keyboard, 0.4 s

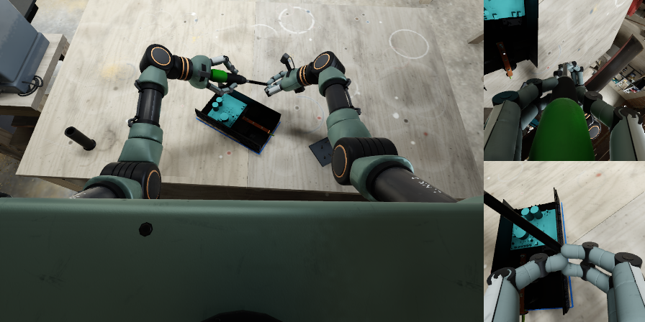R 94 685 545, -62 72 31, 57 15 80, 0, tips 0 -5 129, 12 5 130, -12 3 130. L -31 594 506, 79 55 27, 23 -68 70, 20, tips 0 20 145, 12 -16 146, -12 -17 146. Base. Camera 830, 0 93 36, 100 0 0

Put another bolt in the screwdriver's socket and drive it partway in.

R> d4 f1 w2 thumb 0 -2 2 L> x15
